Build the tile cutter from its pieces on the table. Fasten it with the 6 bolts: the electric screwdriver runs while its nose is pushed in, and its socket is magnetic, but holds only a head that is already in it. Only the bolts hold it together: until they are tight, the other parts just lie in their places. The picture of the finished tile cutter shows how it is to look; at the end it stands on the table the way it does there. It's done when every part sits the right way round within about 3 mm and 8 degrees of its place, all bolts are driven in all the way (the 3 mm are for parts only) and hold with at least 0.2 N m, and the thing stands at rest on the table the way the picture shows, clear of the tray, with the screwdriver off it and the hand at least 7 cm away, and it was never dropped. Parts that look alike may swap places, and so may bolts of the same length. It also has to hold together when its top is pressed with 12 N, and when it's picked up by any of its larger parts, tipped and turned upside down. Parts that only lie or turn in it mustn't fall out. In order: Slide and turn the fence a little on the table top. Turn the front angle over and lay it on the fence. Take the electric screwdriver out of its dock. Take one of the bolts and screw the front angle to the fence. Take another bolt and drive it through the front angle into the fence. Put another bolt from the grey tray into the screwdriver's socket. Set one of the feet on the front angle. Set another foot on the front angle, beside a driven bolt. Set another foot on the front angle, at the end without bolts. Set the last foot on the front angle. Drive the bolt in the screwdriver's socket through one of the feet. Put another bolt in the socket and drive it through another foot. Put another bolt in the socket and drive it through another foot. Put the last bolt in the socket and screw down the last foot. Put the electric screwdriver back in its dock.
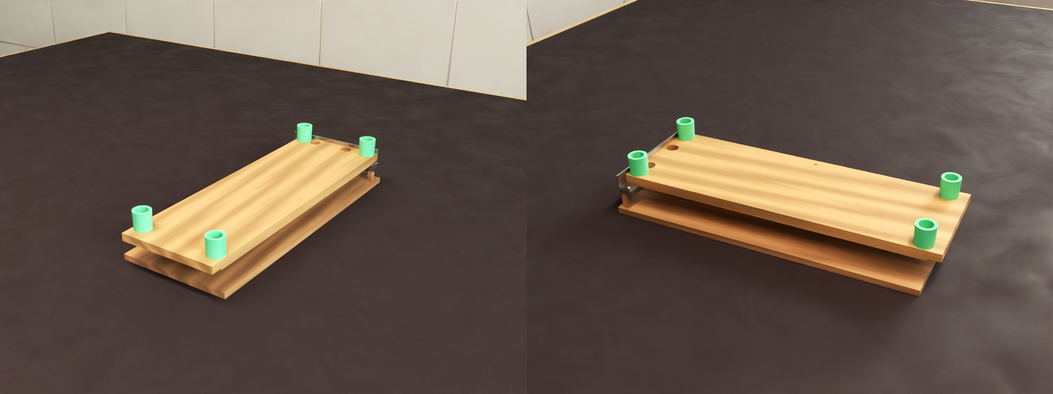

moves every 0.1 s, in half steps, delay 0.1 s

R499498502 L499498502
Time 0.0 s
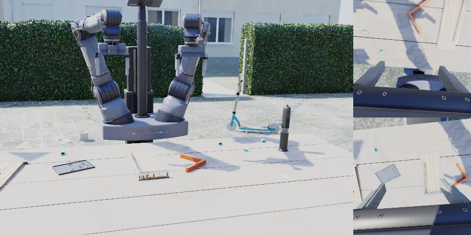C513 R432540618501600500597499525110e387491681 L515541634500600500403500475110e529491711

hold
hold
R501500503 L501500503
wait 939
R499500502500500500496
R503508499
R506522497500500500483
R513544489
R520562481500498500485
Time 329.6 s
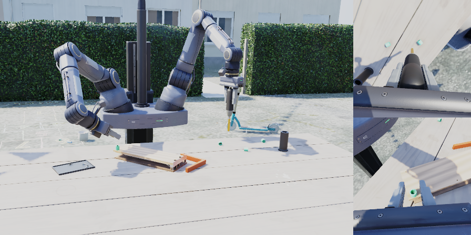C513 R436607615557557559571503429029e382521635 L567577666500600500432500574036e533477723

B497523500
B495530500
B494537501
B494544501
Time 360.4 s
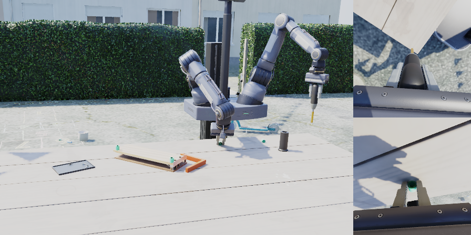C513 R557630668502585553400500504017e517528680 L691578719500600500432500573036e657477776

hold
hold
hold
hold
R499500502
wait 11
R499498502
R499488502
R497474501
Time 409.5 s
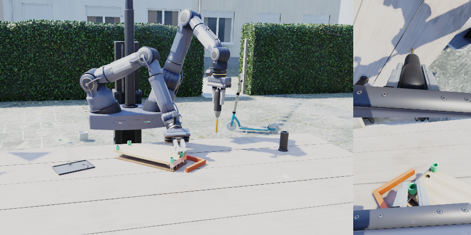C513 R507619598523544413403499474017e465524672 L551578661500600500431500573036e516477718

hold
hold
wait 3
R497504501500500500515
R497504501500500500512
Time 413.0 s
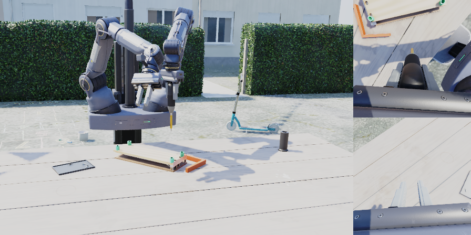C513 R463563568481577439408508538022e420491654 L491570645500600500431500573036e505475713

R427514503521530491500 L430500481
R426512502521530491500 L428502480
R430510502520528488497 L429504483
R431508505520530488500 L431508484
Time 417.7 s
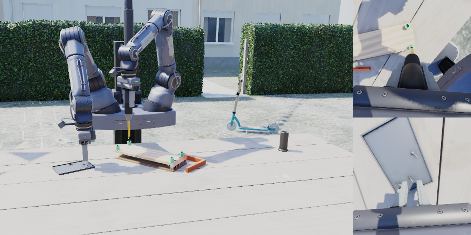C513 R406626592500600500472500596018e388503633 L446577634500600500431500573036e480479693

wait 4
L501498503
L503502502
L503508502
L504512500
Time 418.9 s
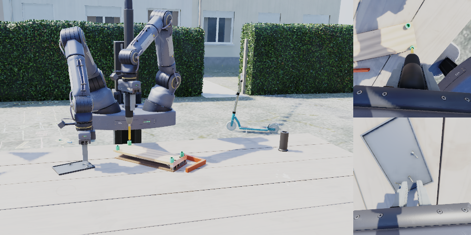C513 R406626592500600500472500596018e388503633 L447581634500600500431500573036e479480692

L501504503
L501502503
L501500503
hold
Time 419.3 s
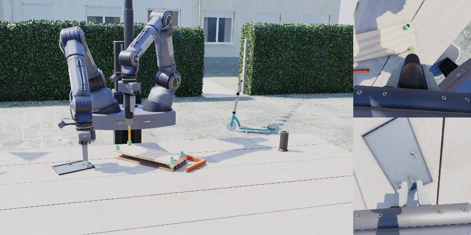C513 R406626592500600500472500596018e388503633 L447583634500600500431500573036e479480691

hold
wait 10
L501498503
hold
L500498504
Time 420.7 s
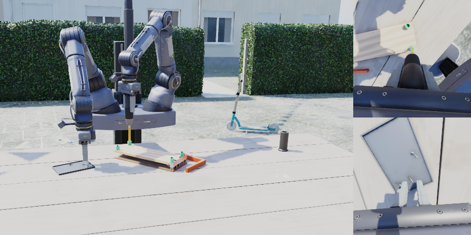C513 R406626592500600500472500596018e388503633 L447583634500600500431500573036e479480691

L500498504
L498500503
hold
L499500502
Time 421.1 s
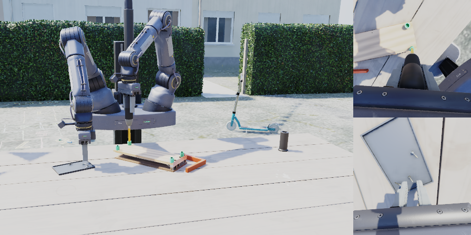C513 R406626592500600500472500596018e388503633 L447583634500600500431500573036e479480691

L501500503
L501500503
L501500503
hold
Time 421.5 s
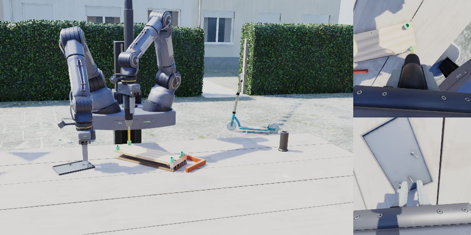C513 R406626592500600500472500596018e388503633 L447584634500600500431500573036e478480690

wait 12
L501498503
L501502503
L501506503
hold
L501506503
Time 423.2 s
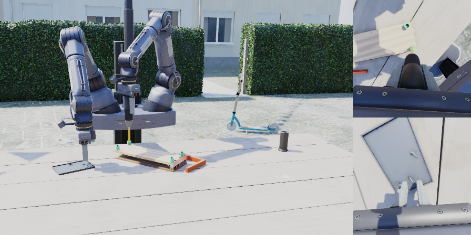C513 R406626592500600500472500596018e388503633 L447585634500600500431500573036e478481690

hold
hold
hold
hold
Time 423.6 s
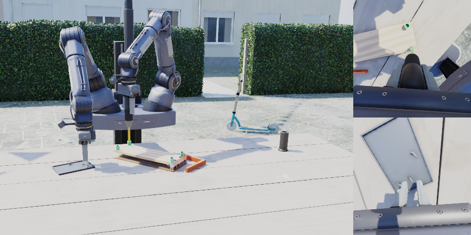C513 R406626592500600500472500596018e388503633 L447585634500600500431500573036e478481690

hold
hold
L501506503e507504492
hold
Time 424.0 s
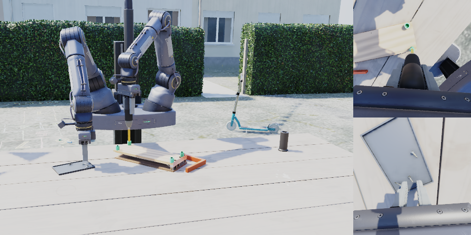C513 R406626592500600500472500596018e388503633 L447585634500600500431500573036e478481690

hold
hold
L503506504
hold
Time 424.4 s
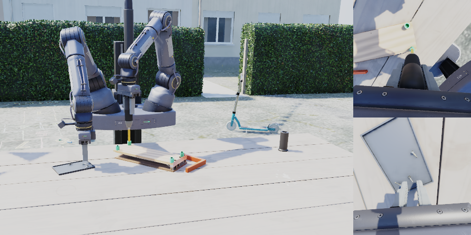C513 R406626592500600500472500596018e388503633 L447585634500600500431500573036e479481689

hold
L501506503
hold
hold
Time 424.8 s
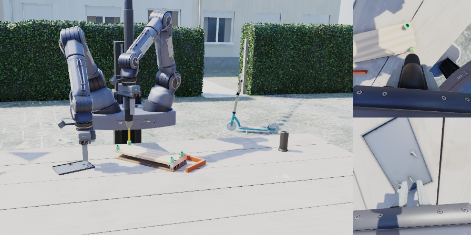C513 R406626592500600500472500596018e388503633 L447586634500600500431500573036e479481689

hold
L501506503
hold
L501506503
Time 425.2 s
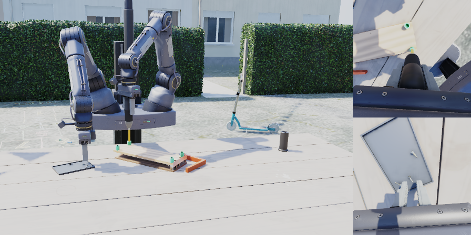C513 R406626592500600500472500596018e388503633 L447586634500600500431500573036e479481689

hold
L501508503
hold
hold
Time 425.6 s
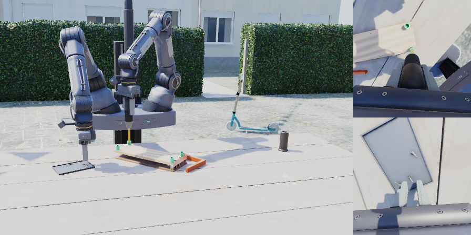C513 R406626592500600500472500596018e388503633 L447586634500600500431500573036e479481689

hold
hold
hold
L503506504
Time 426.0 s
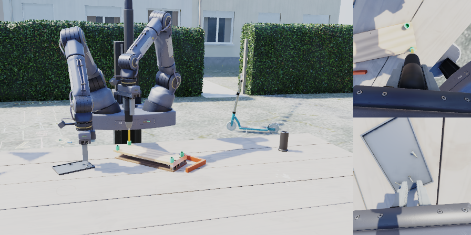C513 R406626592500600500472500596018e388503633 L447586634500600500431500573036e479481689

hold
L501508503
hold
L501506503
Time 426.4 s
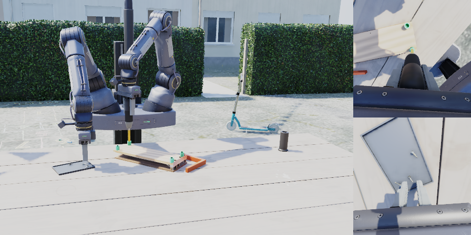C513 R406626592500600500472500596018e388503633 L447586634500600500431500573036e479481689

hold
hold
hold
L501508503
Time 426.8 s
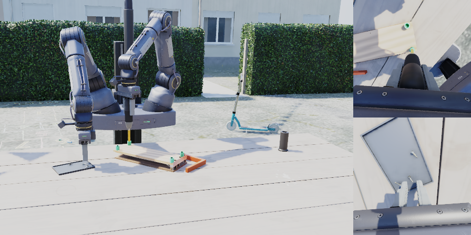C513 R406626592500600500472500596018e388503633 L447586634500600500431500573036e479481689

hold
hold
L501508503
L501506503
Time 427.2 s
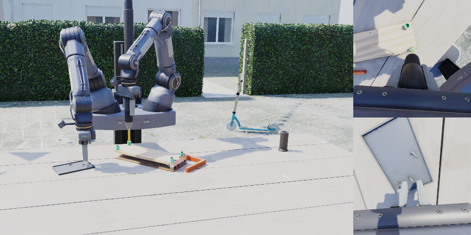C513 R406626592500600500472500596018e388503633 L447587634500600500431500572036e479481689

hold
hold
hold
hold
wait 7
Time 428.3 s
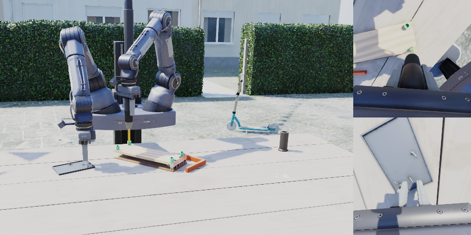C513 R406626592500600500472500596018e388503633 L447587634500600500431500573036e479481689

R502500501500498500503
R500502500500494500500
R500502500500488500495
R502504501500478500500
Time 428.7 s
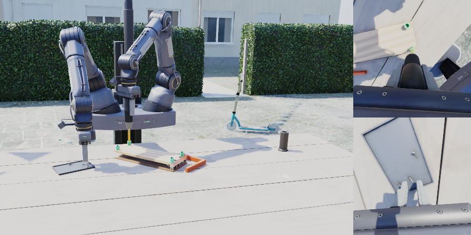C513 R406627592500600500467500594018e387504633 L447587634500600500431500573036e479481689

R503508502500470500492
R501508503500466500500
R501508503500464500500
R503508504500470500500e498508495
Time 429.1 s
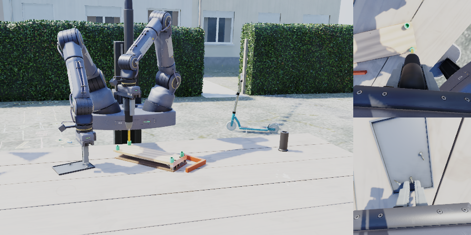C513 R406629592500600500445500583010e385506632 L447587634500600500431500573036e479481689

R503508504500478500500
R501510503500486500500
R502510501
R502508501
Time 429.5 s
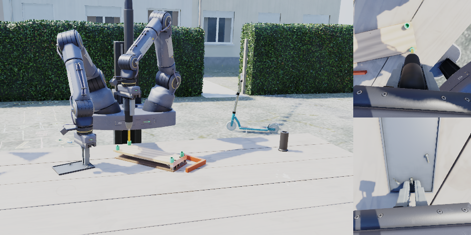C513 R406631592500600500436500576010e385508630 L447587634500600500431500573036e479481689

R501504503
hold
L501508503
R499500502500500500490
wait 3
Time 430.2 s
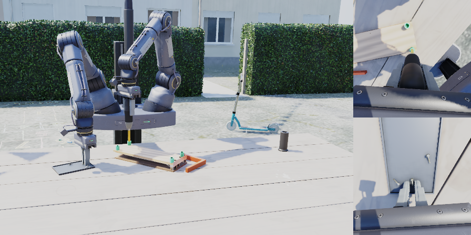C513 R406632592500600500435500576010e385508630 L447587634500600500431500573036e479481689

hold
hold
hold
hold
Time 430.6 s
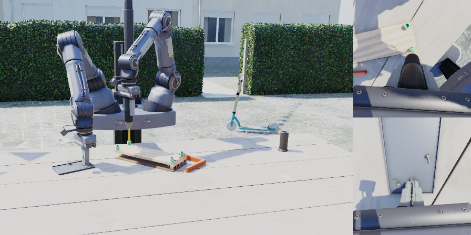C513 R406632592500600500436500576002e385508630 L447587634500600500431500573036e479481689

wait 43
R501496503
R499486502
R501472503502504501500
R507458504504516500500
R515452502510530499500
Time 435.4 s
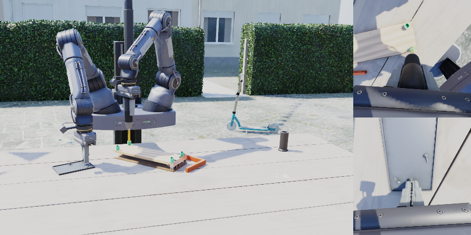C513 R407626592500600502440499580002e385505633 L447587634500600500431500573036e479481689

R521460500514544499500
R526468499516552500500
R531472502518554501500
R530474503518554501500
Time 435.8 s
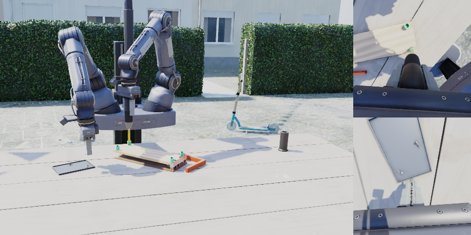C513 R412619592504599513473488595002e387504633 L447587634500600500431500573036e479481689

R530474503520554502500
R532474504521554503500
R530476508520552505500
R531476510519554506500
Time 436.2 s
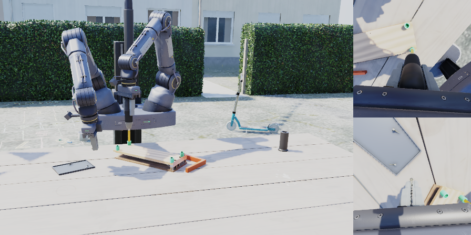C513 R419613592510596526513473595002e391505632 L447587634500600500431500573036e479481689

R532478513521554507500
R532480516524552507500
R533482519523552508500
R534486521523552508500e523506497
